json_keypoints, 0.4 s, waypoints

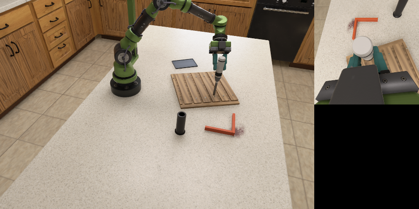R 478 52 196, 19 -67 -71, -96 -27 0, 32. Camera 465 -930 772, -22 72 -66, 95 30 1
{"arm": {"points": [455.5, 132.7, 281.5, 503.5, 58.7, 196.0, 453.0, 44.6, 195.9]}}

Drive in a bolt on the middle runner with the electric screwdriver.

{"arm": {"points": [461.0, 135.0, 280.1, 505.0, 59.9, 194.7, 463.3, 48.2, 194.5]}}
